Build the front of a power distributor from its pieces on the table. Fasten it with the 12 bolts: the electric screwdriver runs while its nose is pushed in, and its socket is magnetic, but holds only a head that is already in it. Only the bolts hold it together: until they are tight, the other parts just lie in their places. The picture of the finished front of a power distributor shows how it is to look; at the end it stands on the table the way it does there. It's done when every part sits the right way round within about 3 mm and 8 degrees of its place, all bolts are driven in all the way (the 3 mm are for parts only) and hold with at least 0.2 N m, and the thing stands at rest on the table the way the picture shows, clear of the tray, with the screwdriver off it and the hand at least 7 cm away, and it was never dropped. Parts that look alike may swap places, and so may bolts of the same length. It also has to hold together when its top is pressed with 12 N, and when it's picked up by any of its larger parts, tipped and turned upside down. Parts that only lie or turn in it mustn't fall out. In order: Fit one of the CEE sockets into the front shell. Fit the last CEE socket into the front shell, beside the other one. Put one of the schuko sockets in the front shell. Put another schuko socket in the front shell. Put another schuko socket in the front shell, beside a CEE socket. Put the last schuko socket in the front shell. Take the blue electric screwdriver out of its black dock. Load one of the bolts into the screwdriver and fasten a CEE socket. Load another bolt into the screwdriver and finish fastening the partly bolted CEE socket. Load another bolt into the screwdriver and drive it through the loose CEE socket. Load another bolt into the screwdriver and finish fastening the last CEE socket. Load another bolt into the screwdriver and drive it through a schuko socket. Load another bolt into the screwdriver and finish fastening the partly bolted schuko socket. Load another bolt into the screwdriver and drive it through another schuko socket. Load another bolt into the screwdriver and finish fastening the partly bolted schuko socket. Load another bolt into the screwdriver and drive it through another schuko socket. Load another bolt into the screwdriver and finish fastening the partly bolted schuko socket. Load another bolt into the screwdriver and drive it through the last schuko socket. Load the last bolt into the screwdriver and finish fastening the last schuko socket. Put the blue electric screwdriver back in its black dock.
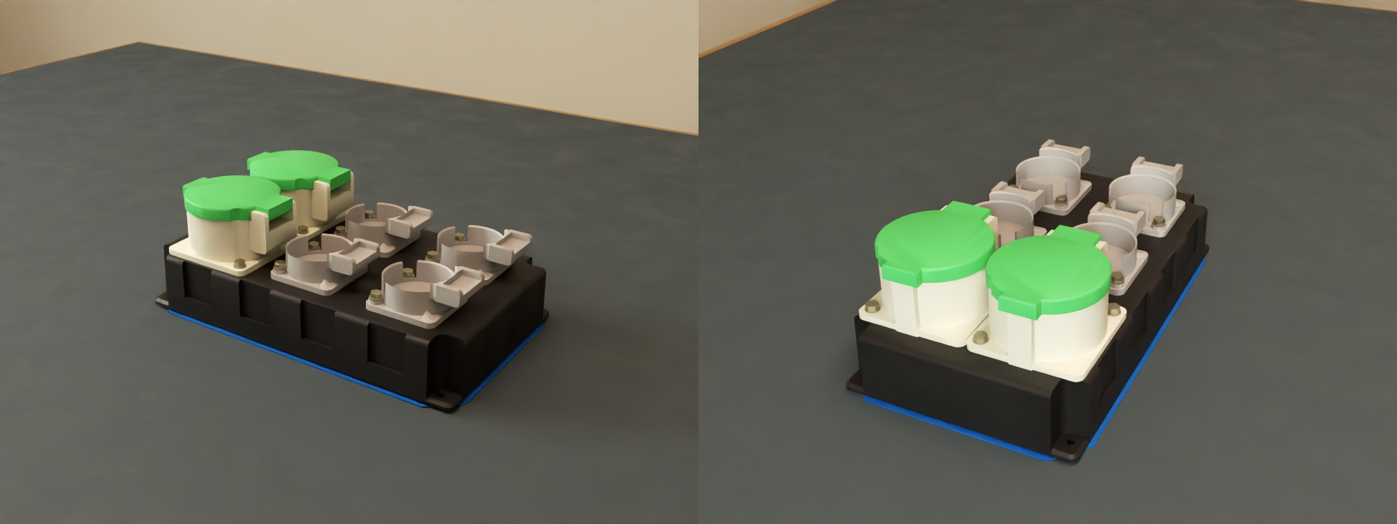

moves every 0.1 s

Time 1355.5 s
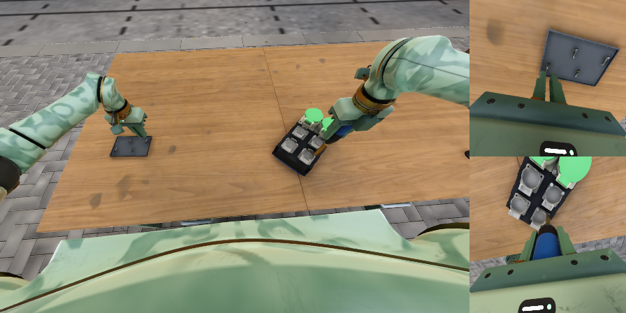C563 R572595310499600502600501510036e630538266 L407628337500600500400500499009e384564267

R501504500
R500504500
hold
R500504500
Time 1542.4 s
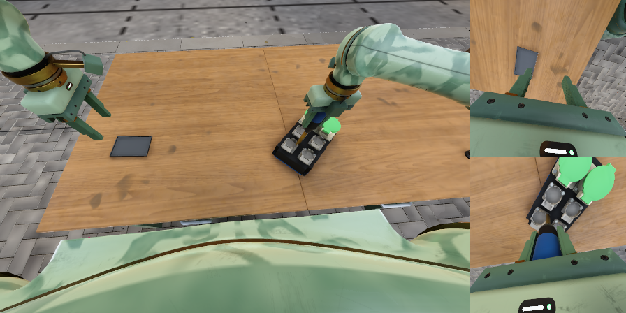C563 R559595322498600503599502510036e620540281 L415576306500600500509500400060e368530253

R502491499
R502478499
R502464499
R500455500
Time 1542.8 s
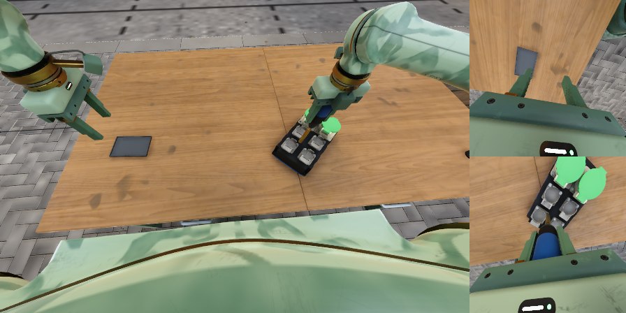C563 R560589322499600502600501510036e620536281 L415576306500600500509500400060e367530253

R499455500
R499465500
R499477500
R499489500
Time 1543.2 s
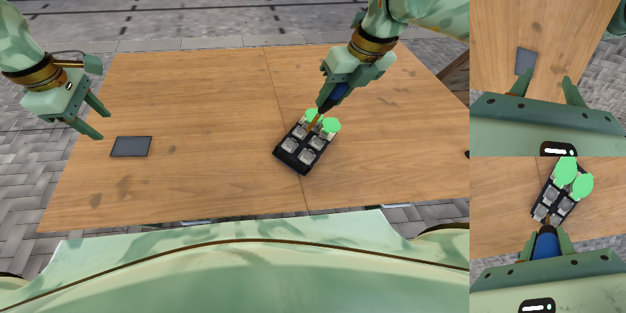C563 R560573322499600502600501510036e620529282 L415576306500600500509500400060e367530253

hold
R500498499
hold
hold
hold
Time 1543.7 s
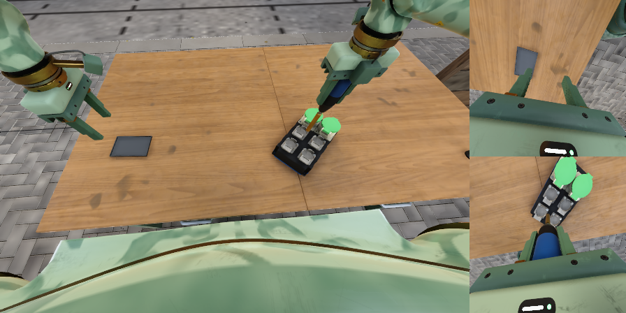C563 R559572322499600502600501510036e620528283 L415576306500600500509500400060e367530253

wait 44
B500498500
B501490500
B503479499
B505468498
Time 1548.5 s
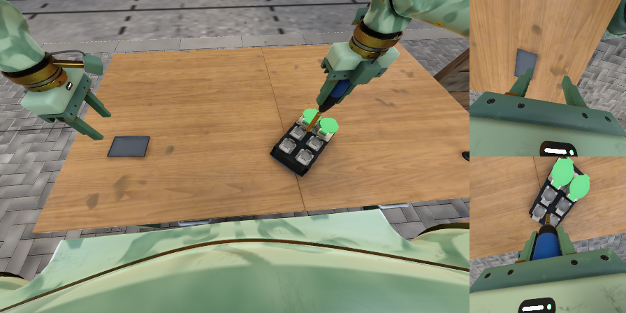C563 R560572322499600502600500510036e621528283 L415577306501600500509500400060e368530253

B506457498
B507449498
B508442497
B509439497
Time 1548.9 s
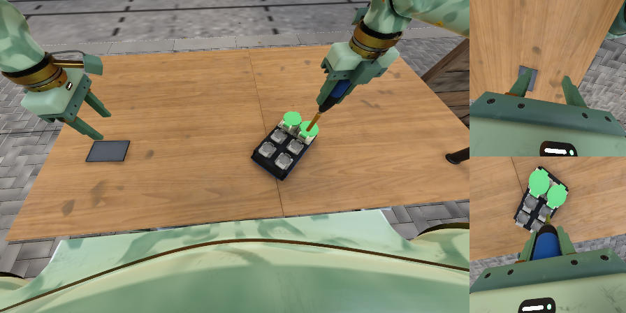C563 R559572322499600502600501510036e623528283 L415576306500600500509500400060e371530254

B509437497
B509439497
B508442497
B507448498
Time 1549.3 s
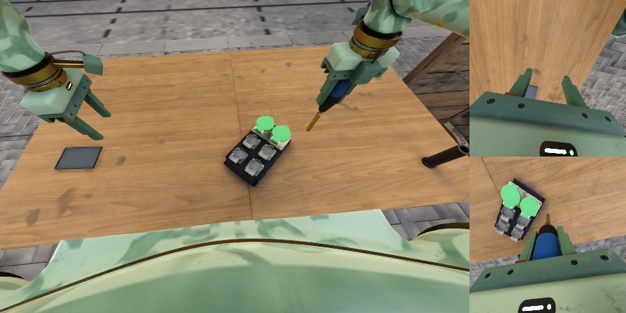C563 R559572322499600502600501510036e619528282 L415576306500600500509500400060e367530253

B506456498
B505467498
B503478499
B502489500
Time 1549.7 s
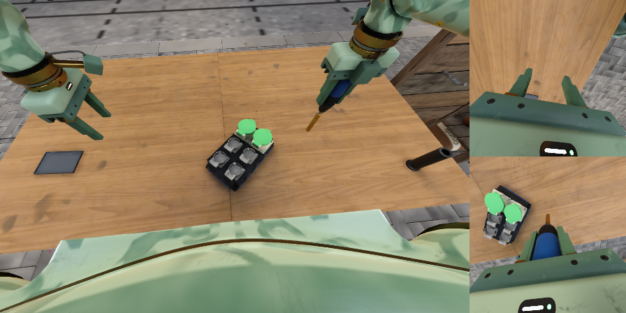C563 R559572322498600502600501510036e619528282 L415576306500600500509500400060e367530253

hold
hold
hold
hold
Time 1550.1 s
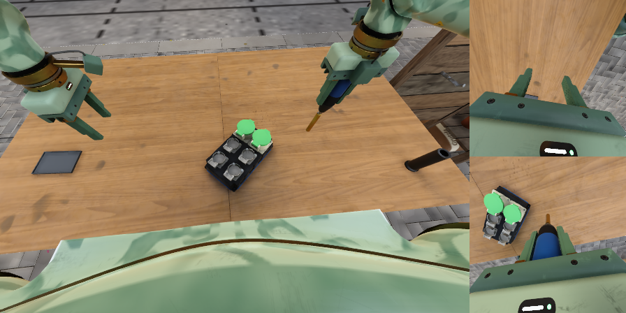C563 R559572322499600502600501510036e620528283 L415576306500600500509500400060e368530253

hold
hold
hold
hold
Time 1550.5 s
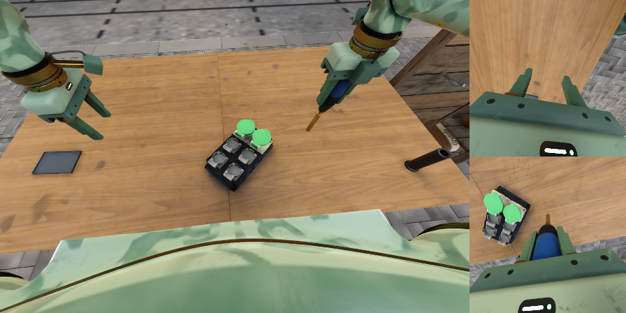C563 R559572322499600502600501510036e620528283 L415576306500600500509500400060e367530253

hold
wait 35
R501498499
R506498498
R514498497
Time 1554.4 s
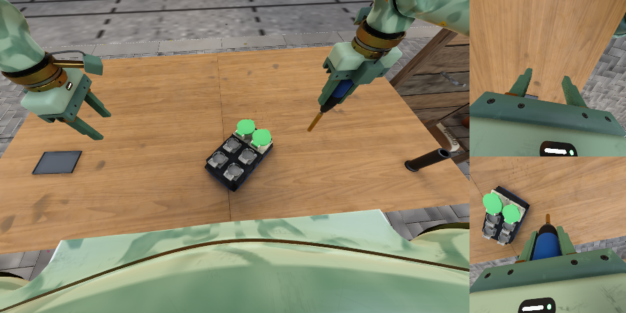C563 R560572322499600502600501510036e620528282 L415576306500600500509500400060e367530253

R528499496
R541500494
R550499491
R553498490
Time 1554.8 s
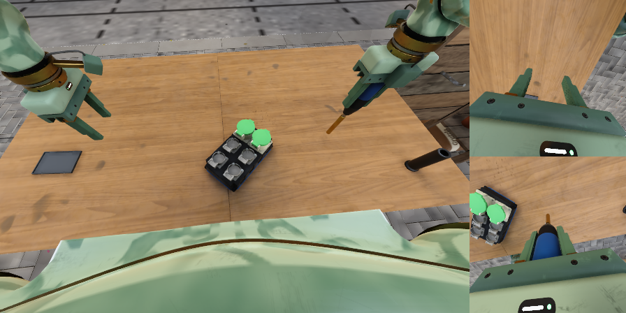C563 R579572319498600502599502510036e628529270 L415576306500600500509500400060e367530253

R553499491
R552500492
R551500493500499499500
R551500493
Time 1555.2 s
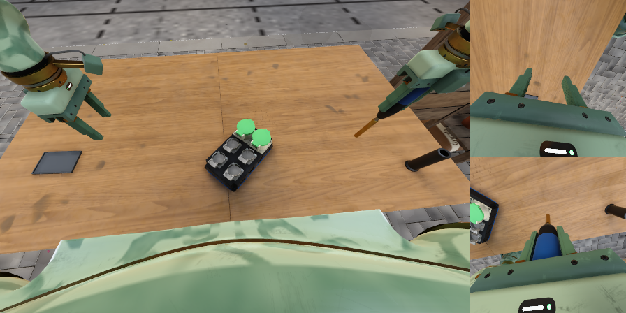C563 R600572316498600502599501511036e635530254 L415576306500600500509500400060e367530253

R552501492
R553500492
R554500492
R554499492
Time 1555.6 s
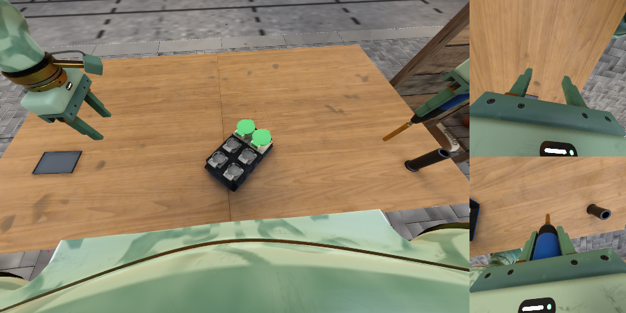C563 R623573313498600502599502511036e637530243 L415576306500600500509500400060e367530253

R554498493
R554497494
R552498493
R552498491500500499500
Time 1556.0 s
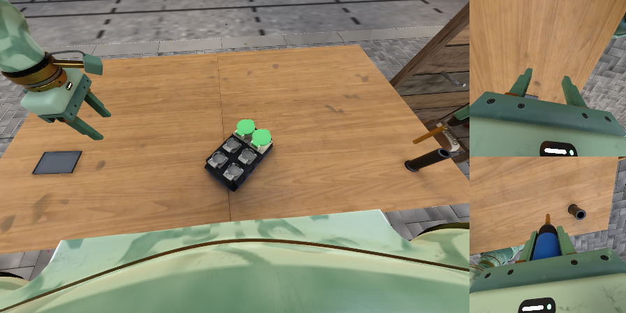C563 R645573310498600502599502511036e637529238 L415576306500600500509500400060e367530253

R553498491
R552499492
R547501493500499499500
R540504495
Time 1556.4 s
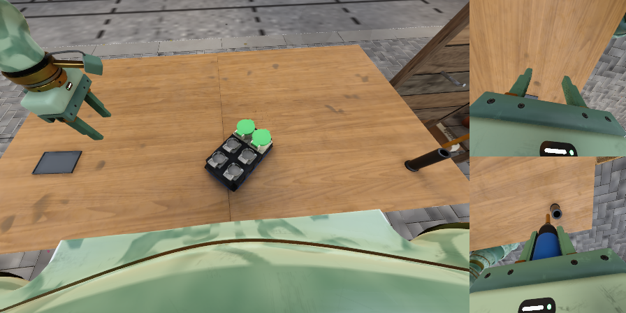C563 R664573307498600502599502512036e637529239 L415576306500600500509500400060e367530253

R526505497
R513504499
R505502500
hold
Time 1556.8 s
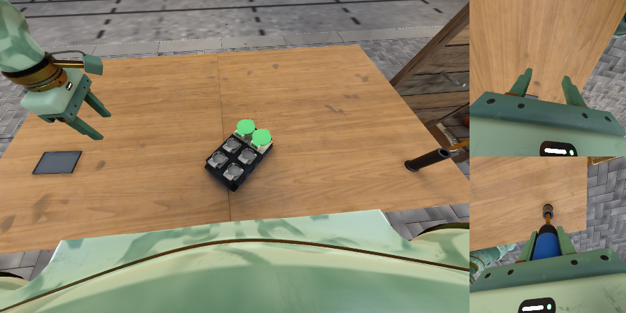C563 R672576306499600502599501512036e637530242 L415576306500600500509500400060e367530253

hold
hold
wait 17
R500501499
R500504498
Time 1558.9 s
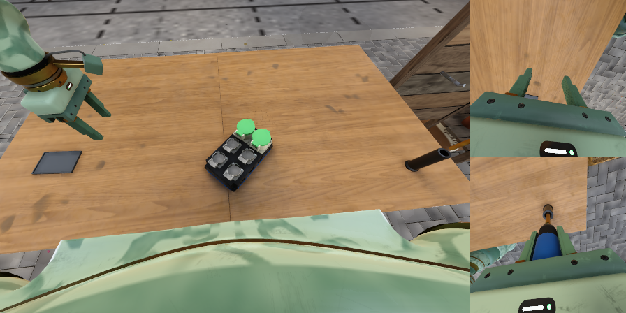C563 R672576307499600503599501512036e637530242 L415576306500600500509500400060e367530253

R499508497
R499512496
R499516495
R500518496
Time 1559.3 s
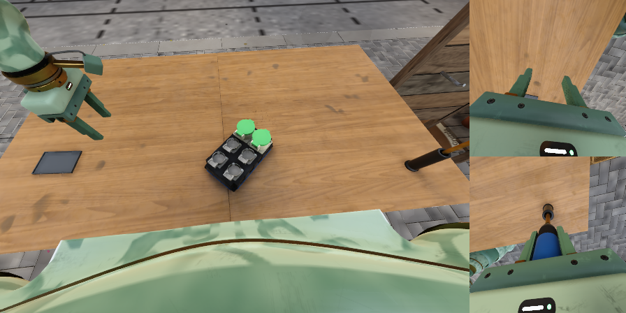C563 R672582305499600502599501512036e637530240 L415576306500600500509500400060e367530253

R500521498
R501524500
R500528501
R500529501
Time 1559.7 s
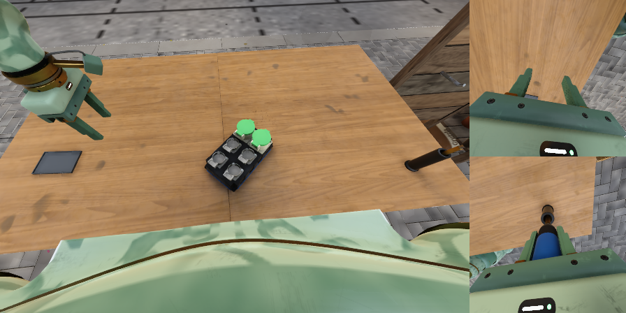C563 R672591305499600502599501512036e637531240 L415576306500600500509500400060e367530253

R500529499500500500500
R500527498
R500520498
R500513499
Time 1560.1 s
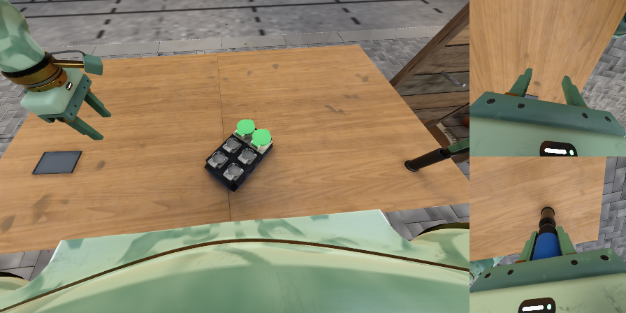C563 R672604305499600502599501512036e637532242 L415576306500600500509500400060e367530253

R500506500
R500503499
hold
R501500498
hold
